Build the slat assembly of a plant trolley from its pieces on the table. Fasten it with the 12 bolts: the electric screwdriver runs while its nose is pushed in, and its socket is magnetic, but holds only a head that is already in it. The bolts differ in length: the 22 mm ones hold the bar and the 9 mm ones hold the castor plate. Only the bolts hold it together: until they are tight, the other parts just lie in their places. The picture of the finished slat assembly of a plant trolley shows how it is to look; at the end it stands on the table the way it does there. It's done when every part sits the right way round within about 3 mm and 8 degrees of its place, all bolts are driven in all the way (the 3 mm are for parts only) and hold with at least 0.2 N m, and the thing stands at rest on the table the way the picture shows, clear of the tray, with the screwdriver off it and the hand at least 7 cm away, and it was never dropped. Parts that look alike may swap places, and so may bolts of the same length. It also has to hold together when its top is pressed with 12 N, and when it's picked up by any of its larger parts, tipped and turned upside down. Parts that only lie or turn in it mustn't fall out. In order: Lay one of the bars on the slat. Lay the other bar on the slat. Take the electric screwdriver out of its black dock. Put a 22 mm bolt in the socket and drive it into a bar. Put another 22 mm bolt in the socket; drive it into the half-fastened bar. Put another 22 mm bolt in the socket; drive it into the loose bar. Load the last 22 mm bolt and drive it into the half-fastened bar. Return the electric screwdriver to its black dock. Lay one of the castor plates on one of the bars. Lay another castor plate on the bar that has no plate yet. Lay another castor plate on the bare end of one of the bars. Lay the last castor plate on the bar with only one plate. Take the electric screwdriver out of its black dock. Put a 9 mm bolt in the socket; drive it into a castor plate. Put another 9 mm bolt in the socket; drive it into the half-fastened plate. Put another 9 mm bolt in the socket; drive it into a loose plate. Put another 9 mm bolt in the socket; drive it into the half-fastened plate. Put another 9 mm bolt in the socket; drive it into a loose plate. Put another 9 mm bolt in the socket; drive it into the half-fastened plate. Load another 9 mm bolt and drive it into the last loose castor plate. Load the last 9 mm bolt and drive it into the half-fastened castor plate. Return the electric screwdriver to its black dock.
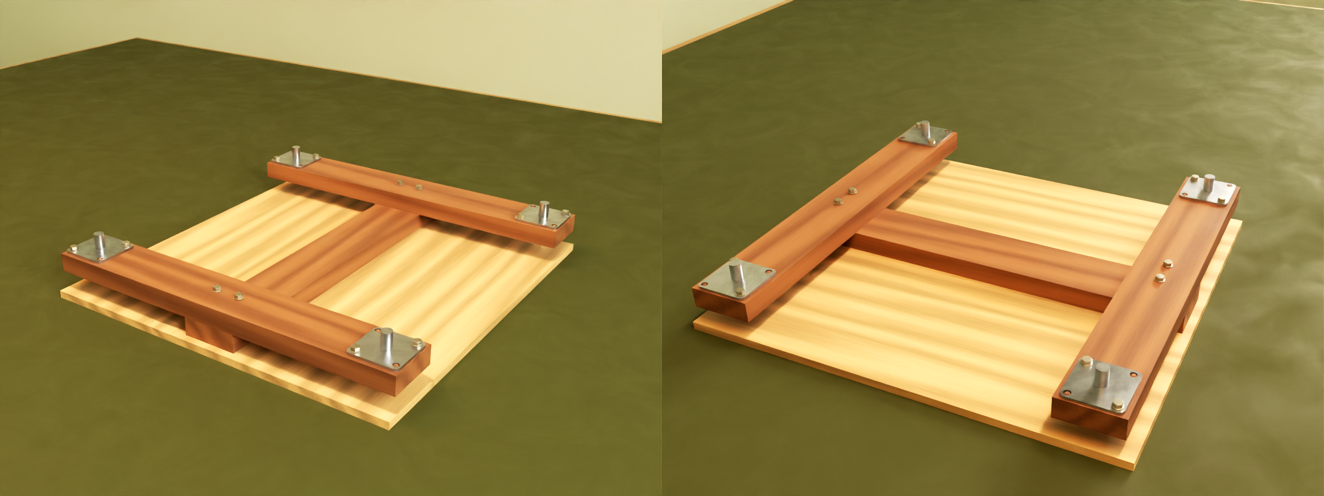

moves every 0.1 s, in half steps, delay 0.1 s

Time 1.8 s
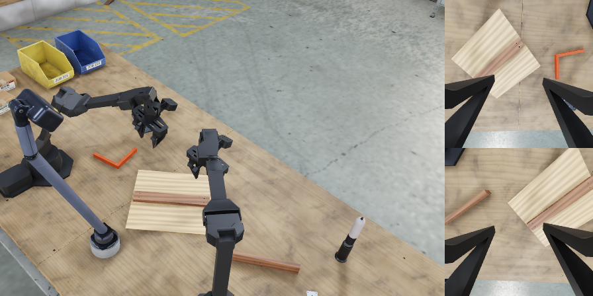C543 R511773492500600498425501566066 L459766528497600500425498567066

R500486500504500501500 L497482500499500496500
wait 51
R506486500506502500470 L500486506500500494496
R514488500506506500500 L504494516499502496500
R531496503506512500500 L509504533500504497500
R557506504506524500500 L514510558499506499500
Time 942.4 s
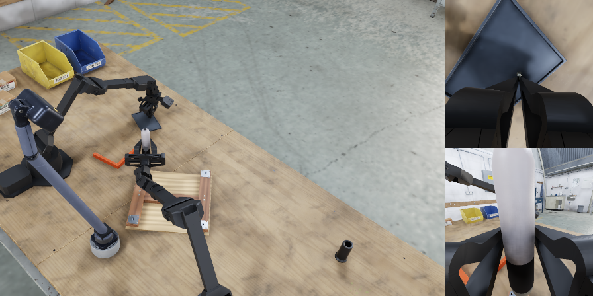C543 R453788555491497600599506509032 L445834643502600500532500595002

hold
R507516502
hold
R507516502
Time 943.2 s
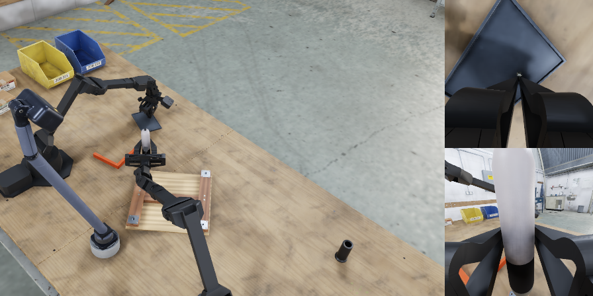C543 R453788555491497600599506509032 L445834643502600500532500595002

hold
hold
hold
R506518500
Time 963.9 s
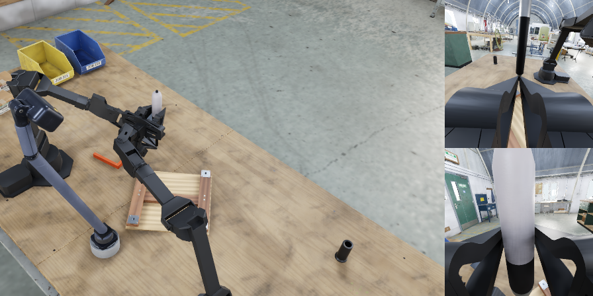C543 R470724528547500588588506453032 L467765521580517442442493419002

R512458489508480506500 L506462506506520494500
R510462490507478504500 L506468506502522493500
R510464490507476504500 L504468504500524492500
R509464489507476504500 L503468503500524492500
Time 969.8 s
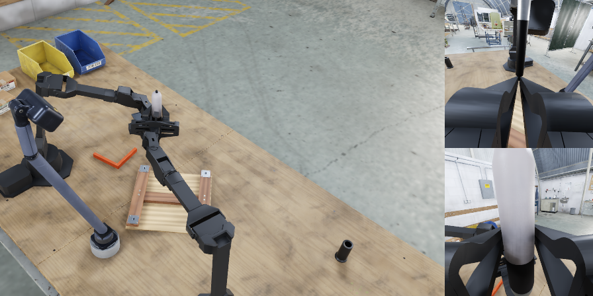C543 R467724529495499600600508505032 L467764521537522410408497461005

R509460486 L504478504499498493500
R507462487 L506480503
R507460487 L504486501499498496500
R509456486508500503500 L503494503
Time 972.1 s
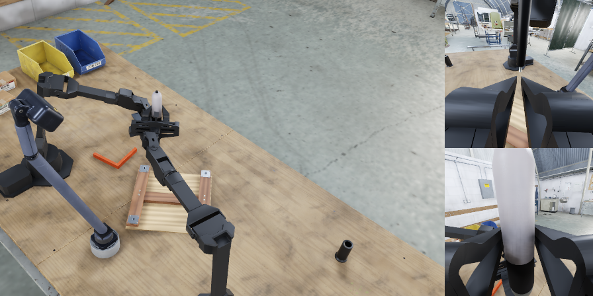C543 R467724529495499600600508505032 L467768521538522410408497461006

hold
hold
hold
hold
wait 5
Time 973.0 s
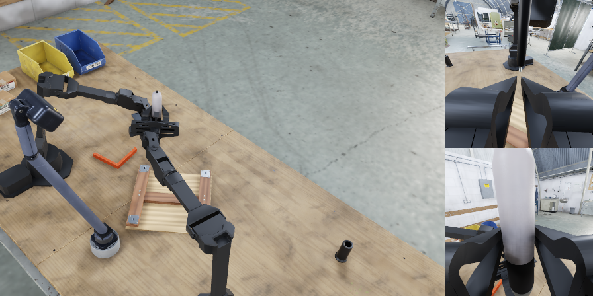C543 R467724529495499600600508505032 L467768521538522410408497461006

hold
hold
hold
hold
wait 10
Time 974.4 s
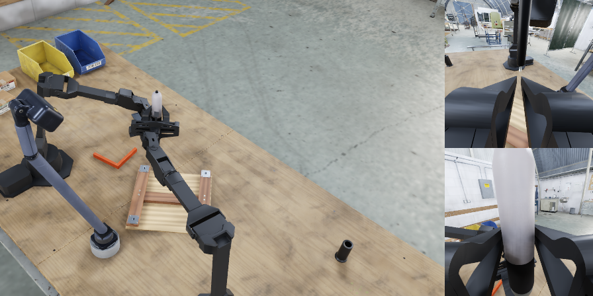C543 R467724529495499600600508505032 L467768521538522410408497461006

hold
hold
hold
hold
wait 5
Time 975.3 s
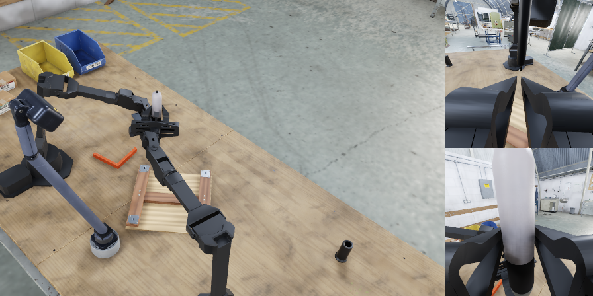C543 R467724529495499600600508505032 L467768521538522410408497461006

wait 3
L499486501499498496508
L494478506500500494500
L490470513502500493500
R509452483 L487468524
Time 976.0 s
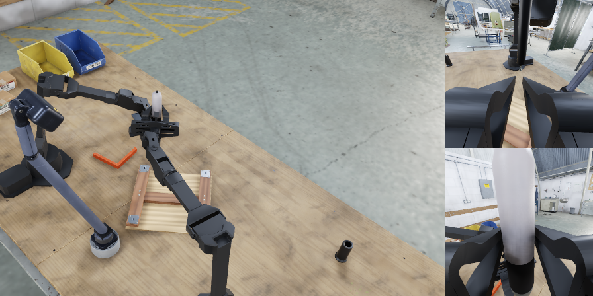C543 R467724529495499600600508505032 L467768522538522410408497461014

R510454485508500503500 L482464539
L475464555502498490500
R509454486 L466468566506500489500
R509456492 L455482574517502483500
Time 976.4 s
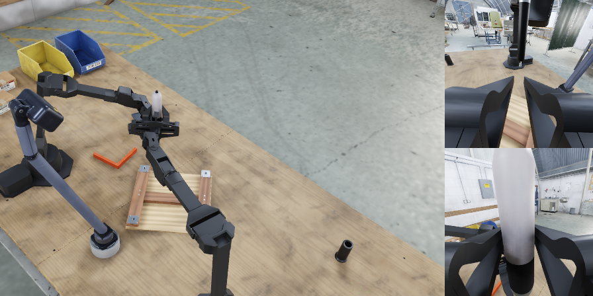C543 R467724529495499600600508505032 L465767526537523410408497461014

R507458502511500503500 L442498575534508478500
R504460513515500505500 L431518575553514471500
R498466530520498506500 L421534576569520465500
R491476548524496505500 L409546582581528463500
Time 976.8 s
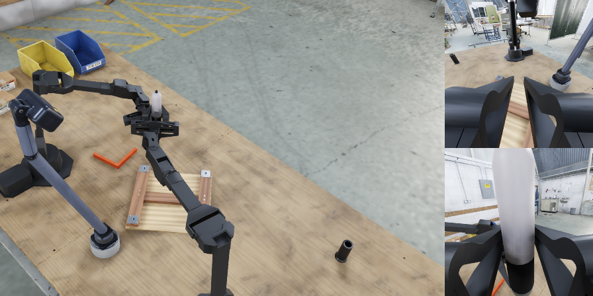C543 R466724529494498600600508506032 L458770538537533413407511465014

R482488562527494505500 L404552590587534463500
R473500573527490502500 L398554598588540468500
R466512577525486500500 L395552604588542473500
R463522571521482499500 L389546604585546479500
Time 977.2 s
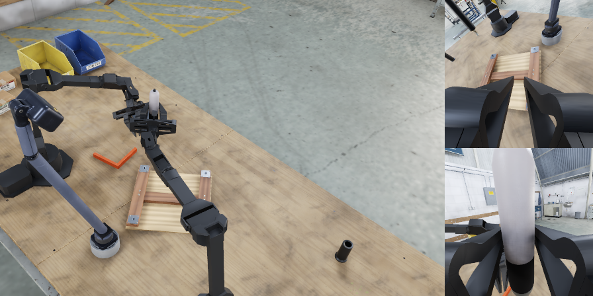C543 R462730541490489599599511511032 L442781554530566431409541499014

R463530566517482497500 L385538602582548485500
R466538560513480496500 L385532602578550492500
R469542557510480496500 L383524604575550497500
R472548552506482494500 L382516602571552504500
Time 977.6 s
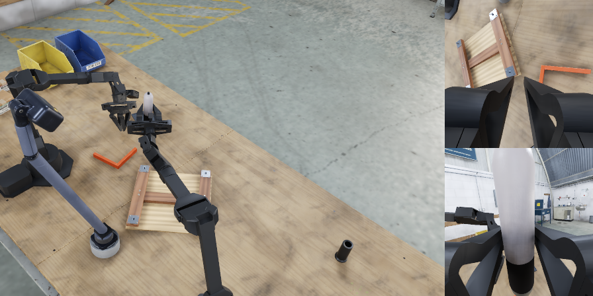C543 R455741551481485597597510521032 L426788568522587456417540538014

R476550548504484496500 L385506597566550508500
R479548542501486496500 L395498587559546512500
R482546534500488497500 L412494573548538512500
R488546522500490497500 L437490555535526511500
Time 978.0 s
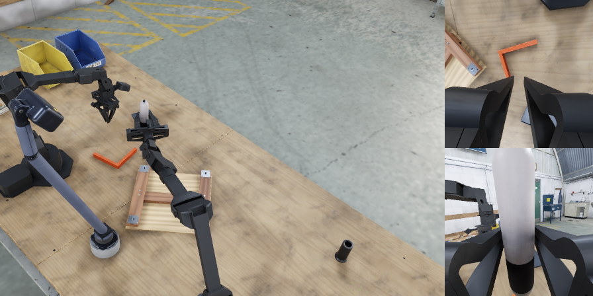C543 R449760561469491595594509532032 L407792584508599488434514574014

R490542513501494499500 L458490537523516506500
R487528501506496500500
R486516494
R487504490508498503500 L499492504504502499500
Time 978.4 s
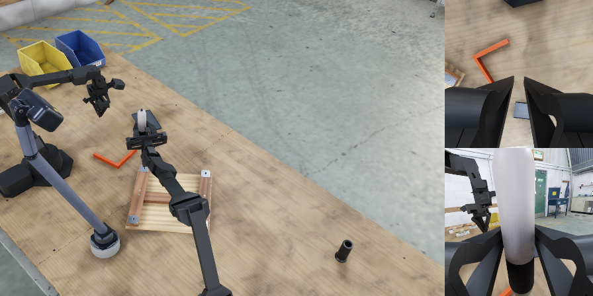C543 R447773563465495594593508535032 L400791590502600499441503581014

R486492488 L501492501
R489482488
R492476491
R494470494
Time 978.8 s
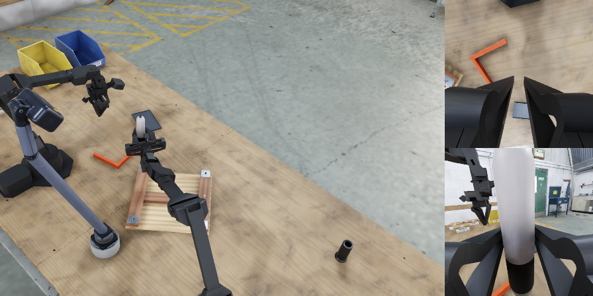C543 R446779562465496593593508536032 L400791590502600499441502581014

hold
R496460496
hold
R496458496
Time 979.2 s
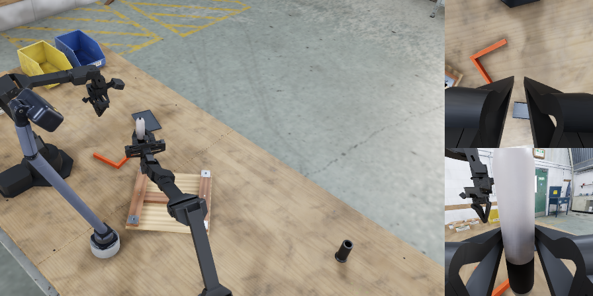C543 R445781562465496593593507536032 L400791590502600499441502581014

hold
hold
hold
hold
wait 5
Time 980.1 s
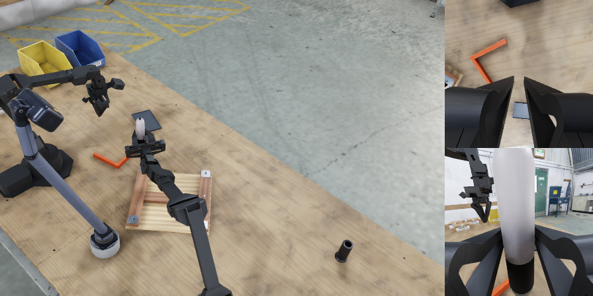C543 R445781562465496593593507536032 L400791590502600499441502581014

hold
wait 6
R497458497
hold
R497460497
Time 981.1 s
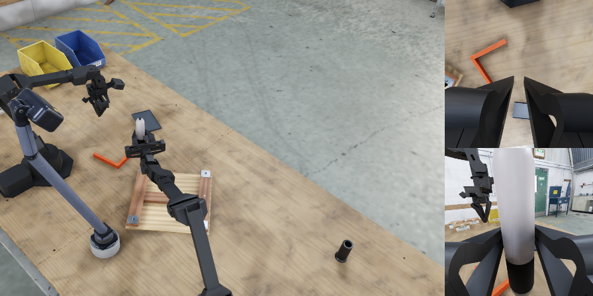C543 R445781562464496593593507536032 L400791590502600499441502581014

R497462497
R497462497
R499464496
R499466496
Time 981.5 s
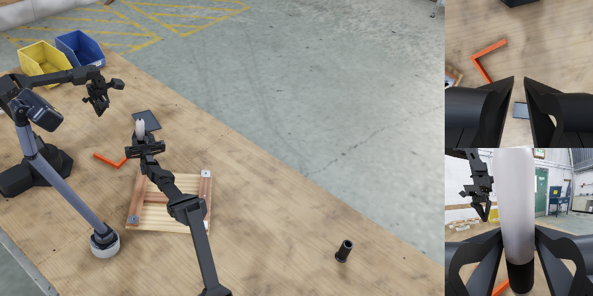C543 R445782562464496593593507536032 L400791590502600499441502581014

R499466496
R499464496
hold
hold
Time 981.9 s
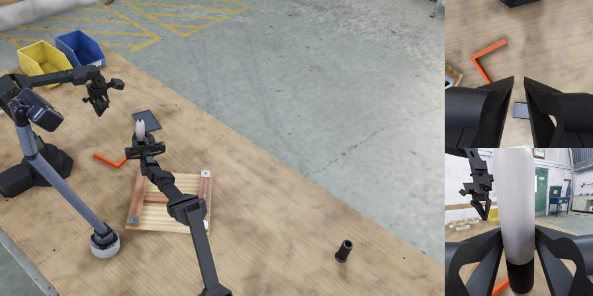C543 R445783562464496593593508536032 L400791590502600499441502581014

hold
hold
hold
hold
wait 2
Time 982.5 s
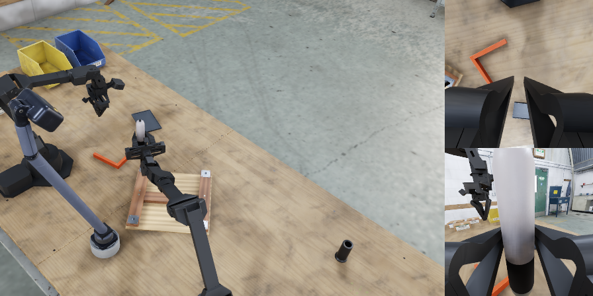C543 R445783562464496593593508536032 L400791590502600499441502581014

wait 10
R496458496
hold
R497460497
R496462499
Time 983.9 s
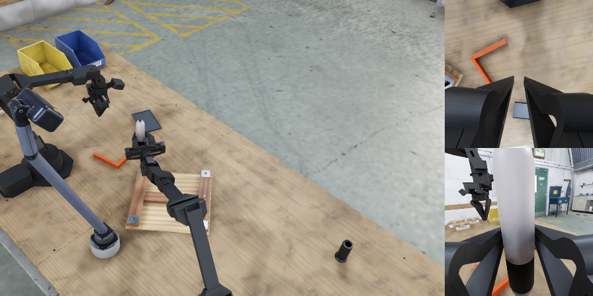C543 R445783562465495593593508536032 L400791590502600499441502581014

R494462497
R494462497
R494458497
R494460497
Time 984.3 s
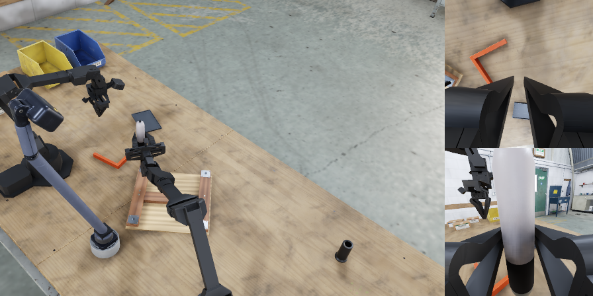C543 R445785562465496593593507536032 L400791590502600499441502581014

R494462497
R493464496
hold
R493466496
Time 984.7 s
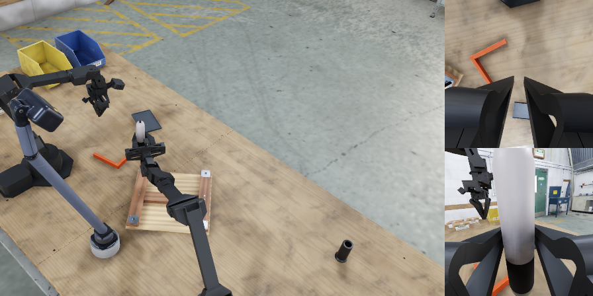C543 R445785562465495593593507535032 L400791590502600499441502581014

R493468496
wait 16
R493466496
R493438493511498506500
R495406491515498507500
R499392493518500507500
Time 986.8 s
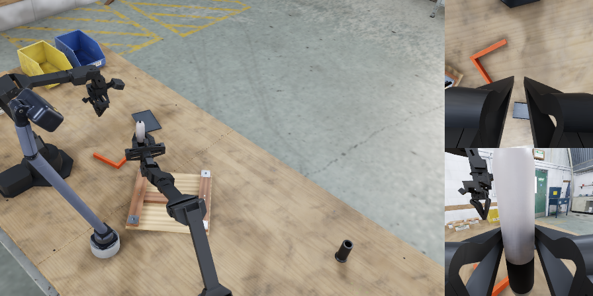C543 R445785562465494593593508536032 L400791590502600499442502581014

R504384496
R509380497
R513376499
R516376499
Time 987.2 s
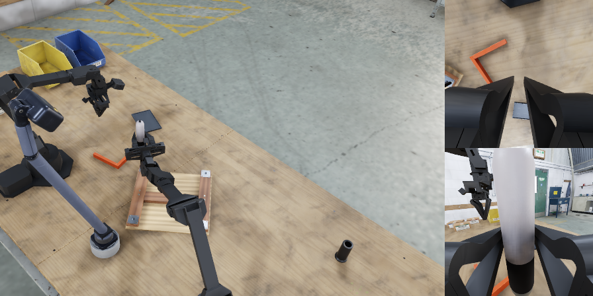C543 R445784562464495593593507536032 L400791590502600499442502581014

R516382499518502507500
R506404497515502507500
R494428494511500506500
R489442491510500504500
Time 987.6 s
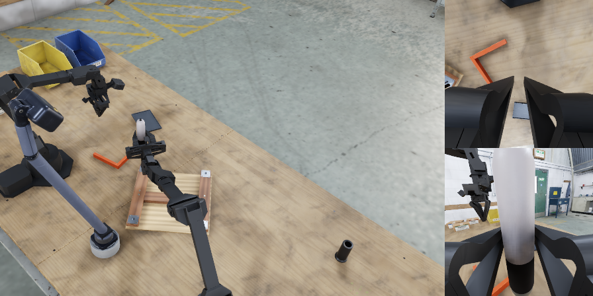C543 R446783563465495593593507535032 L400791590502600499442502581014

R486454491508498503500
R489458491
hold
R496458496
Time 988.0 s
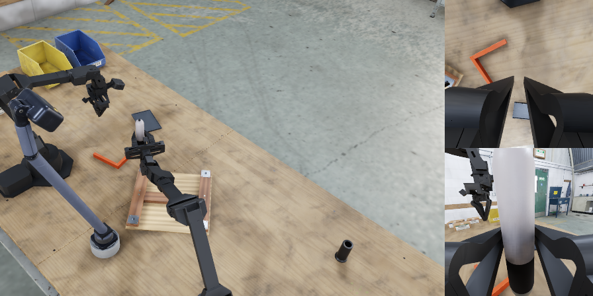C543 R445783562464496593593506536032 L400791590502600499442502581014

hold
hold
hold
hold
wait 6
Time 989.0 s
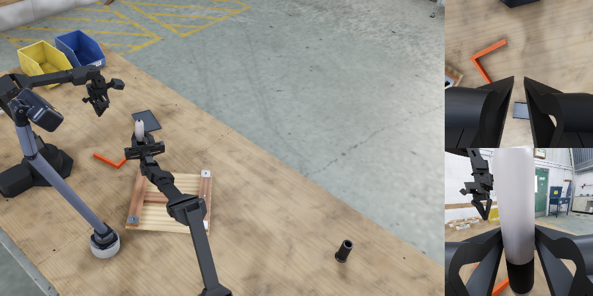C543 R445783562464496593593506536032 L400791590502600499442502581014

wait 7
R497456497
hold
R499458499
hold
R499460499
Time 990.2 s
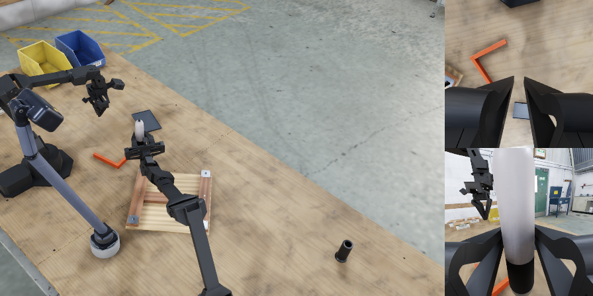C543 R445783562464496593593506536032 L400791590502600499442502581014

R497458497
R497460497
R497462497
R497464497
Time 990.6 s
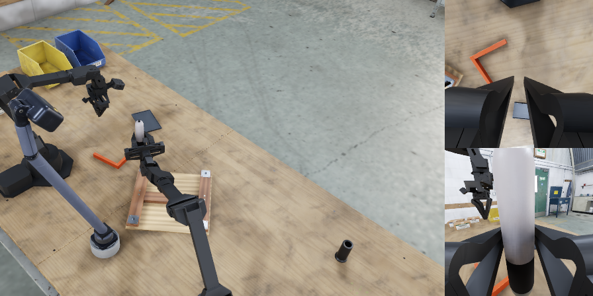C543 R445784562464496593593506536032 L400791590502600499442502581014

R497466497
R497466497
R497466497
R497468497
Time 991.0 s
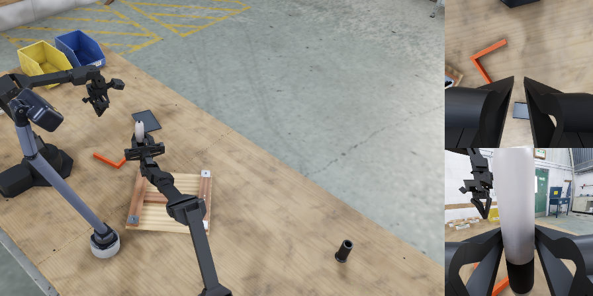C543 R445785562464495593593506536032 L400791590502600499442502581014

R496470496
hold
R496472496
hold
R497472497506500503500
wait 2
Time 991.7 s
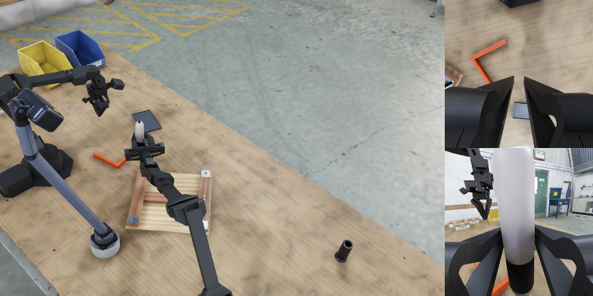C543 R445785562464494593593507536032 L400791590502600499442502581014

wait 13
R496458496507500504500
R499426490514500506500
R499408487515500507500
R499406484
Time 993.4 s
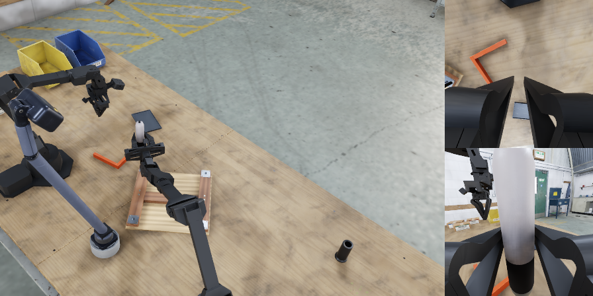C543 R445785562465494593593507536032 L400791590502600499442502581014

R500406483
R500408483
R503416486
R507436496514500506500
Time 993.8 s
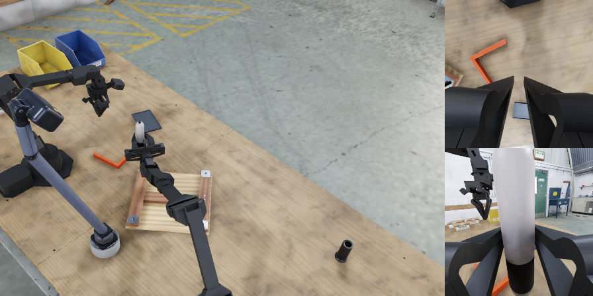C543 R445785561465494593593507536032 L400791590502600499442502581014

R508446503511500506500
R510446507
R507446510
R498446507510500504500
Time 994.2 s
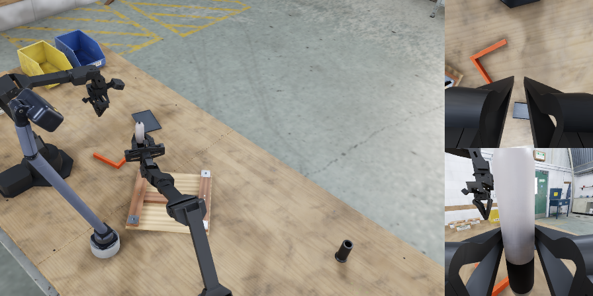C543 R445785561464493593593507536032 L400791590502600499442502581014

R491444505
R491446503511500503500
R493440498
R496422490514500506500
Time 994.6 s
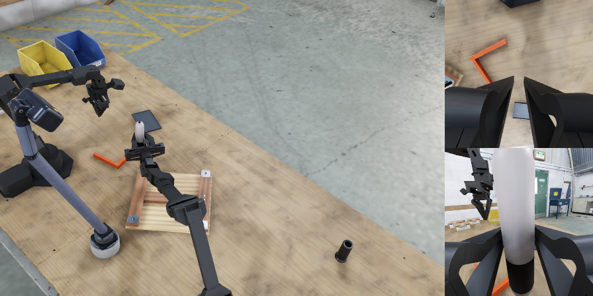C543 R445785562464494593593507536032 L400791590502600499442502581014

R497414486
R500412483
R503412483
R509412486515500507500
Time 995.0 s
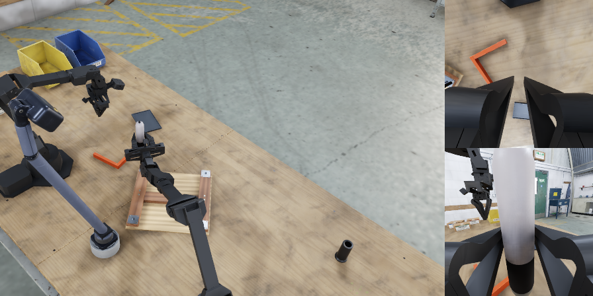C543 R445785561464494593593507536032 L400791590502600499442502581014

R511412492
hold
R510420499513502507500
R507438504511502506500
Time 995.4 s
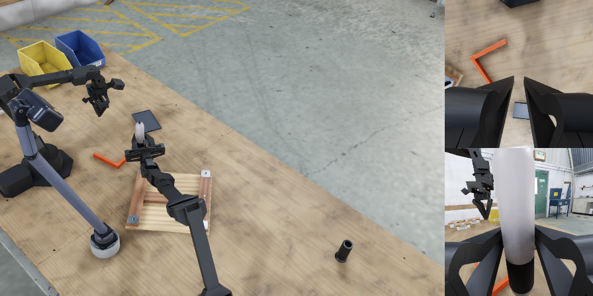C543 R445785561464493593593506536032 L400791590502600499442502581014

R504448507
R503450509510502504500
R504452507
R504452504
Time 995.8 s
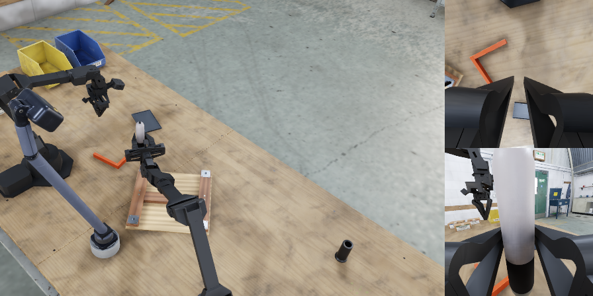C543 R445785561464493593593507536032 L400791590502600499442502581014

R504450504
hold
hold
hold
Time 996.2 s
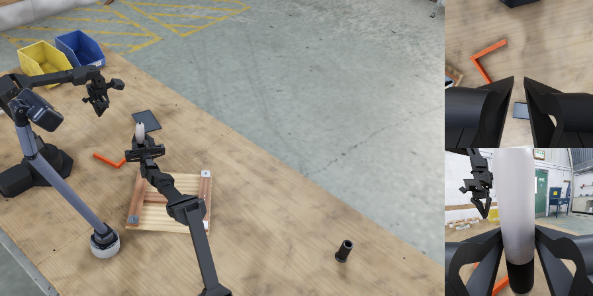C543 R445786561465494593593507536032 L400791590502600499442502581014

hold
hold
hold
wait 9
L504490501503500497493
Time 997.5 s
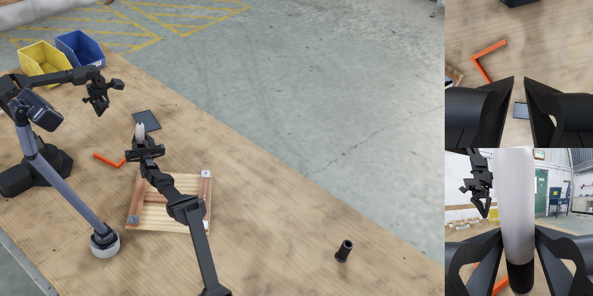C543 R445786561465494593593507536032 L400791590502600499442502581014

R504440501 L499488496503502497500
R504432501513500504500 L489486488503504497500
R503440500 L472482474506508494500
R499460501508500503500 L453482457509514495500
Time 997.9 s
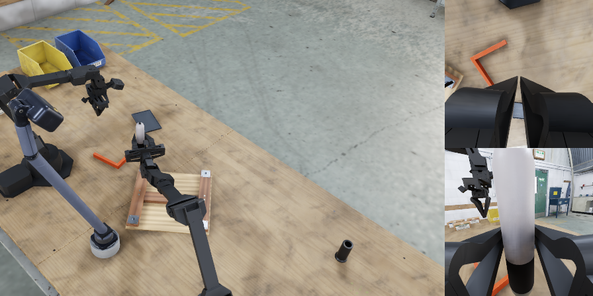C543 R445786561464494593593507536032 L399791589502600500442501581003

R499474501506500503500 L435480441511520495500
R496486501503500503500 L424480429511528495500
R497498503501500501500 L431486431514540497500
R499508501500500500500 L450492440517556500500
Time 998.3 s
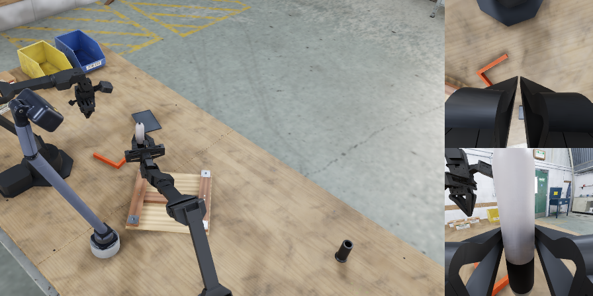C543 R445786561464494593593507536032 L389788580505600504452498587003

R499512501497500500500 L485496456521574505500
R500514500 L520494472525592509500
R500516500 L548494481527604513500
R500518500496500499500 L568494481528612515500
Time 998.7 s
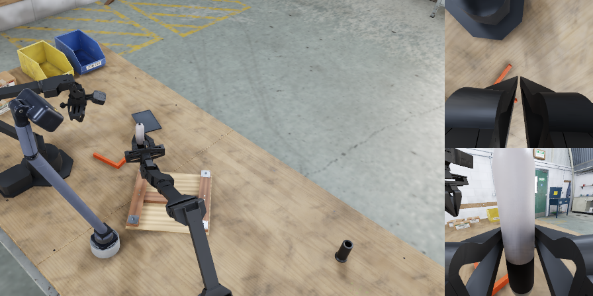C543 R445787561464494593593507536032 L387788573504599515500485599003

R499518499 L580494476531616515500
R499518499 L587490466532618513500
R499520499 L590490455532618513500
L593490444534616512500
